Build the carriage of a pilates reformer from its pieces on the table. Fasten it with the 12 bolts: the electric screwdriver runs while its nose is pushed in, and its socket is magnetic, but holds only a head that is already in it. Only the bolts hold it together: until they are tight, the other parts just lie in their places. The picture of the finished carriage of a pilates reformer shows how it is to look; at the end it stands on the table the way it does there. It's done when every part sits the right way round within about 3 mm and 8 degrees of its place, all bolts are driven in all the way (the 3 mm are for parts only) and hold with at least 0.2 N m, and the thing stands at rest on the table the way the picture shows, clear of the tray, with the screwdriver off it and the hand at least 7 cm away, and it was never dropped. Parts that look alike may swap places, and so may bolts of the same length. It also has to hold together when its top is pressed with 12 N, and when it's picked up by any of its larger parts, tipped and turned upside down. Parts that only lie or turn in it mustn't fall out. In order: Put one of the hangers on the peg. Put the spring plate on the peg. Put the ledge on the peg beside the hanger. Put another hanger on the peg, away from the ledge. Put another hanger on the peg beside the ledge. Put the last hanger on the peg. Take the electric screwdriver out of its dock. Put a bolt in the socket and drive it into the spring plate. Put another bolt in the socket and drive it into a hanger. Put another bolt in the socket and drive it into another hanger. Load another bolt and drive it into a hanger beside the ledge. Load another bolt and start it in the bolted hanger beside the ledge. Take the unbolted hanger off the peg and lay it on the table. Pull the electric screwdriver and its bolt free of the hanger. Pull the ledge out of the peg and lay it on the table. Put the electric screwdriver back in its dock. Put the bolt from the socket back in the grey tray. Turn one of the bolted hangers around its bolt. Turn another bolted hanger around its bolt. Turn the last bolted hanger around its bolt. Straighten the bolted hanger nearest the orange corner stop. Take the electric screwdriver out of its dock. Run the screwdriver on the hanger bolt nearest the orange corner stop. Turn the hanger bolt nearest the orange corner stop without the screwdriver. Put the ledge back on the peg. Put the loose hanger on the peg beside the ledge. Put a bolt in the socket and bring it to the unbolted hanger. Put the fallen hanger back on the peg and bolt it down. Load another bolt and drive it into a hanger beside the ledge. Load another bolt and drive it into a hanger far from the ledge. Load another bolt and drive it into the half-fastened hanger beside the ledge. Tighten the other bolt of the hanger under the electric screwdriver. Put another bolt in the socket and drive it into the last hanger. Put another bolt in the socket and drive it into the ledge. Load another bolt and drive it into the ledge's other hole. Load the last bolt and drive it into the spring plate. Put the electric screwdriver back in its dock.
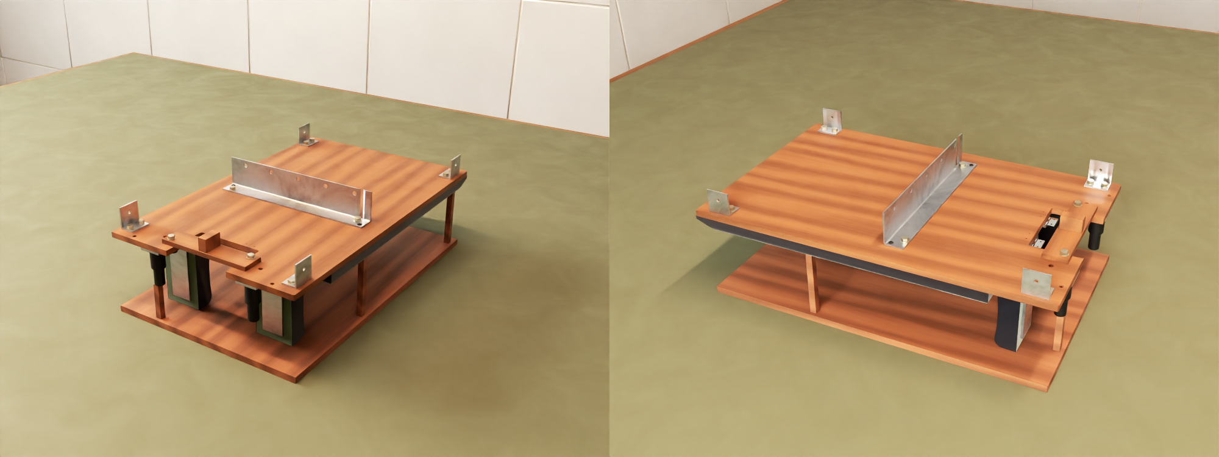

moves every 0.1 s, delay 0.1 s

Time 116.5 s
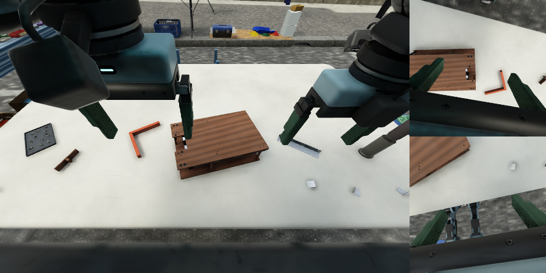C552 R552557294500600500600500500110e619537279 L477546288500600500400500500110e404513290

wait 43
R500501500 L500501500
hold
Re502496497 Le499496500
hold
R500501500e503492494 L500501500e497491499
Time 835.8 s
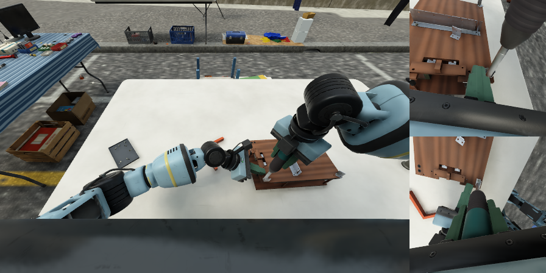C551 R557595307500600500550500413033e626559280 L556627313588547492491500400000e437601287

hold
hold
hold
hold
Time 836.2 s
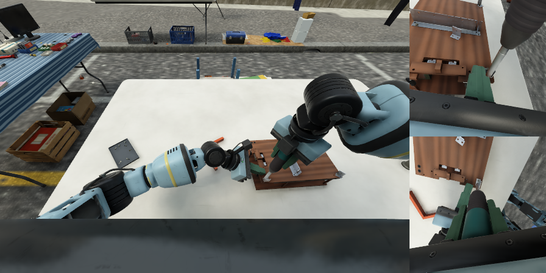C551 R557595307500600500550500413033e626559280 L556627313588547492491500400000e437601287

hold
hold
hold
hold
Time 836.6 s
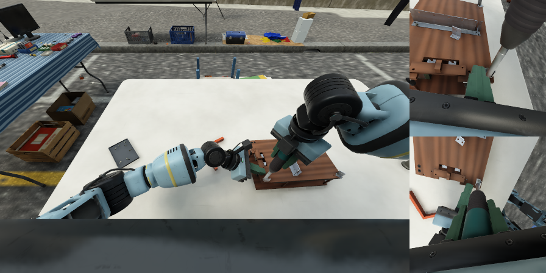C551 R557595307500600500550500413033e626559280 L556627313588547492491500400000e437601287

hold
hold
hold
hold
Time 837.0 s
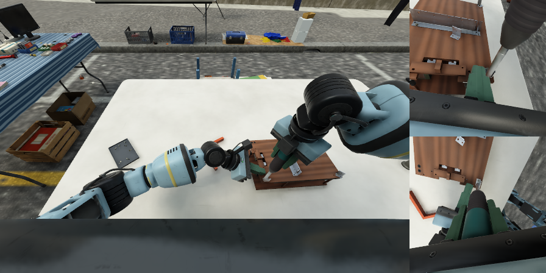C551 R557595307500600500550500413033e626559280 L556627313588547492491500400000e437601287

hold
hold
hold
hold
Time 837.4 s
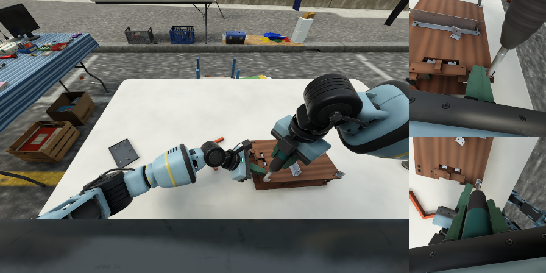C551 R557595307500600500550500413033e626559280 L556627313588547492491500400000e437601287

hold
hold
hold
hold
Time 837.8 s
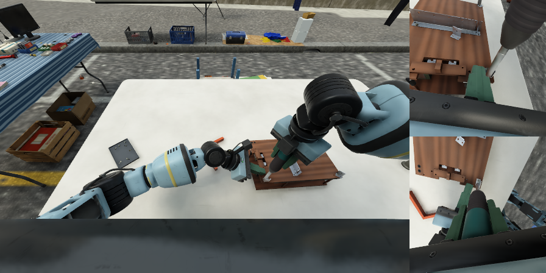C551 R557595307500600500550500413033e626559280 L556627313588547492491500400000e437601287

hold
hold
hold
hold
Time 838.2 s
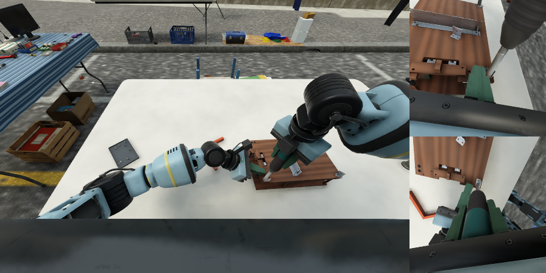C551 R557595307500600500550500413033e626559280 L556627313588547492491500400000e437601287

hold
hold
hold
hold
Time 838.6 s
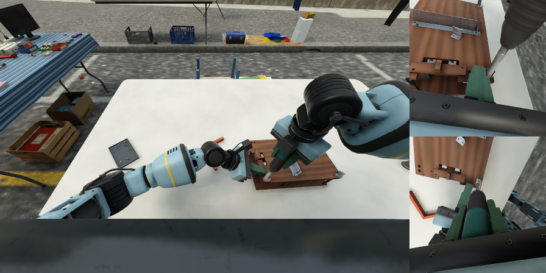C551 R557595307500600500550500413033e626559280 L556627313588547492491500400000e437601287

hold
hold
hold
hold
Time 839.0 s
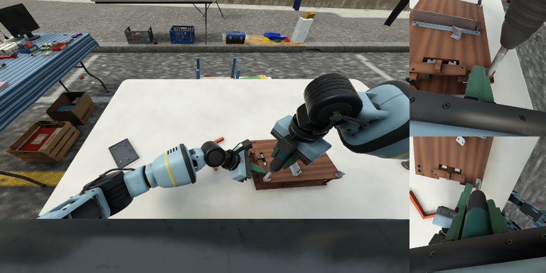C551 R557595307500600500550500413033e626559280 L556627313588547492491500400000e437601287

hold
hold
hold
hold
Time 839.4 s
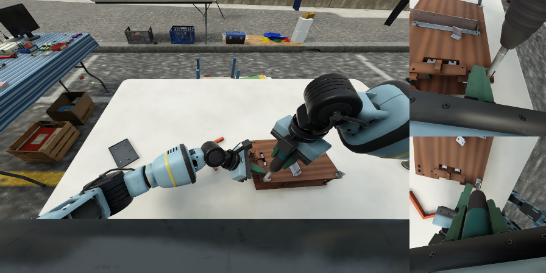C551 R557595307500600500550500413033e626559280 L556627313588547492491500400000e437601287

hold
hold
hold
hold
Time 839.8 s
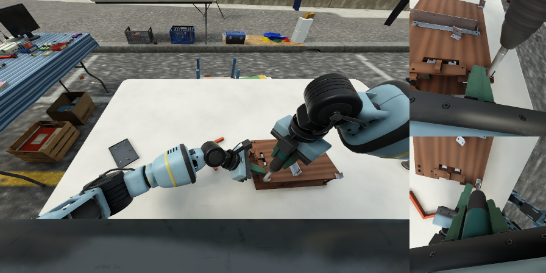C551 R557595307500600500550500413033e626559280 L556627313588547492491500400000e437601287

hold
hold
hold
hold
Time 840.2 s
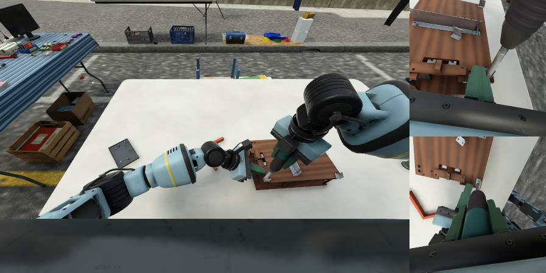C551 R557595307500600500550500413033e626559280 L556627313588547492491500400000e437601287

hold
hold
hold
hold
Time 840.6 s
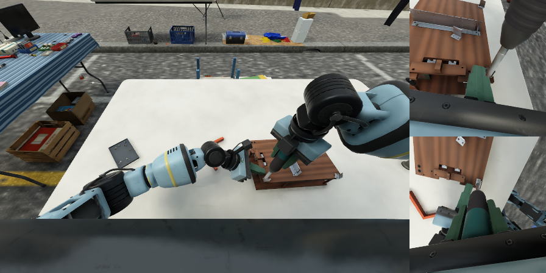C551 R557595307500600500550500413033e626559280 L556627313588547492491500400000e437601287

hold
L499499500
L496499500
L492498499
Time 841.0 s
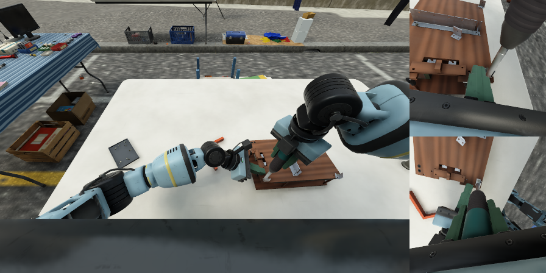C551 R557595307500600500550500413033e626559280 L555627313588547492491500400000e436601287

L488498498499499500500
L486497494494497498500
L489498488485493494500
L494499484477489491500
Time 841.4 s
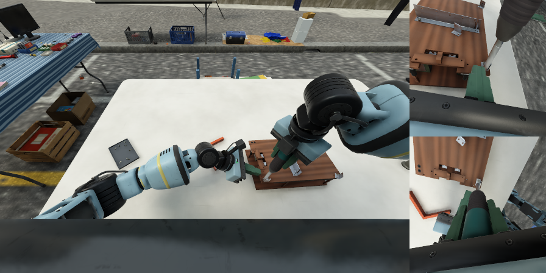C551 R557595307500600500550500413033e626559280 L550626310591541492498485401000e430604284

L498499483473487490500e491518476
L501499483471488489500
L502499484470489489500
L503500485470491489500
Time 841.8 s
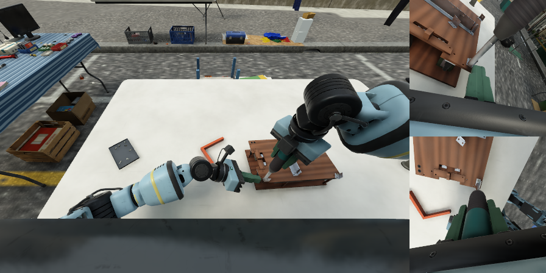C551 R557596308500600500550500413033e626559280 L550626303597523494509444418000e428612273

L504500486469492488500
L505500487468494488500
L507499487469495488500
L509497488469497488500
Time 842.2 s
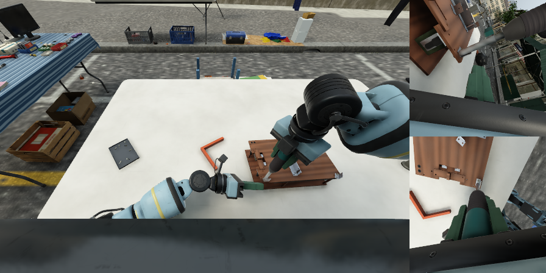C551 R557596307500600500550500413033e626559280 L552625298600506496503415448000e432619260

L511497489469498488500
L514496491470499488500
L518496492473501489500
L523495494480501492500
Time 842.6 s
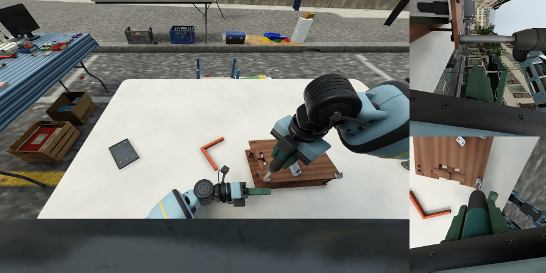C551 R557596307500600500550500413033e626559280 L558624294599488499487401490000e441623250

L527495497490501496500
L527496499
L523496500
L516498500
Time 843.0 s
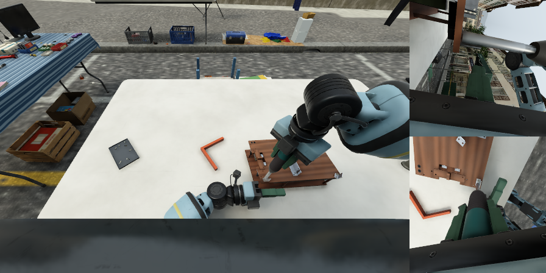C551 R557596308500600500550500413033e626559280 L570622293599484499484401499000e452622250

L509499500
L505499500
L503499500
L502499500
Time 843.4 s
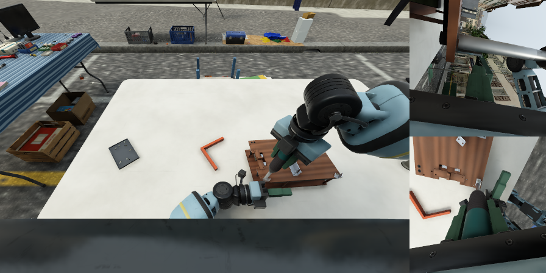C551 R557596307500600500550500413033e626559280 L572622293599484499484401498000e454621251

hold
hold
hold
hold
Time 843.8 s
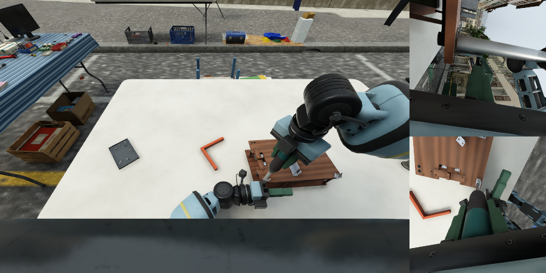C551 R557596307500600500550500413033e626559280 L573621293599484499484401498000e455621251

hold
hold
hold
hold
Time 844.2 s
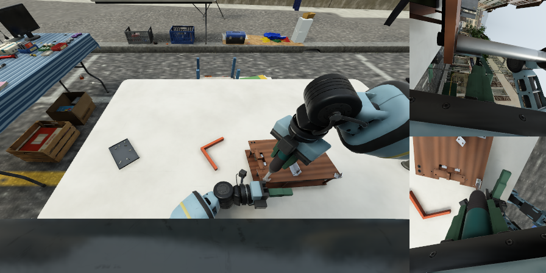C551 R557596308500600500550500413033e626559280 L572621293599484499484401498000e455621251

hold
hold
hold
hold
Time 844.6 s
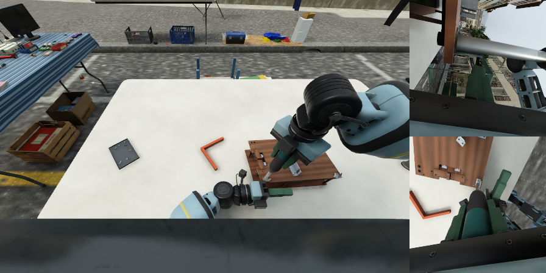C551 R557596307500600500550500413033e626559280 L572621293599484499484401498000e455621251

hold
hold
hold
hold
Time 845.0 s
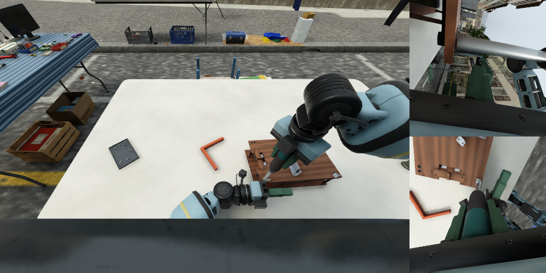C551 R557596307500600500550500413033e626559280 L572621293599484499484401498000e455621251

hold
hold
hold
hold
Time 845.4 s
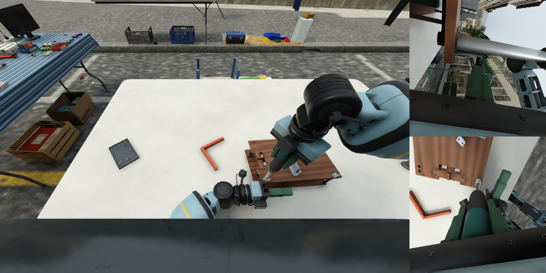C551 R557596307500600500550500413033e626559280 L572621293599484499484401498000e455621251

hold
hold
hold
hold
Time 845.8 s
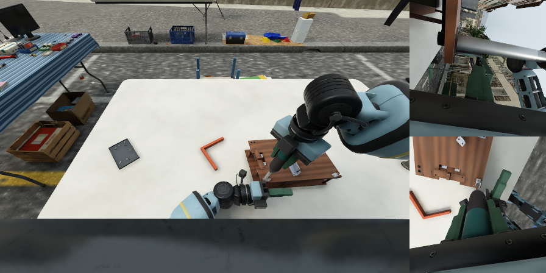C551 R557596307500600500550500413033e626559280 L572621293599484499484401498000e455621251

hold
hold
hold
hold
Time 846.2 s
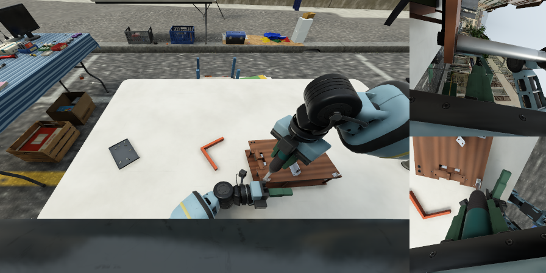C551 R557596307500600500550500413033e626559280 L572621293599484499484401498000e455621251

hold
hold
hold
hold
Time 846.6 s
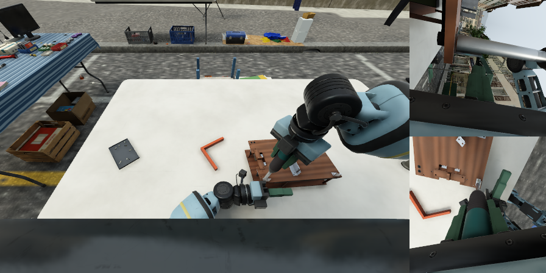C551 R557596307500600500550500413033e626559280 L572621293599484499484401498000e455621251

hold
hold
hold
hold
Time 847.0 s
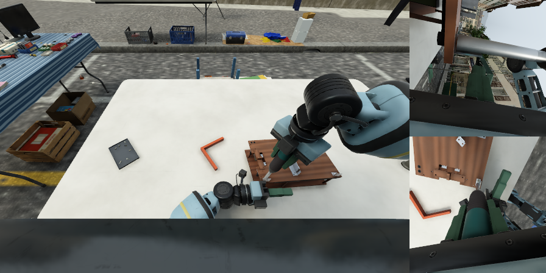C551 R557596307500600500550500413033e626559280 L572621293599484499484401498000e455621251

hold
hold
hold
hold
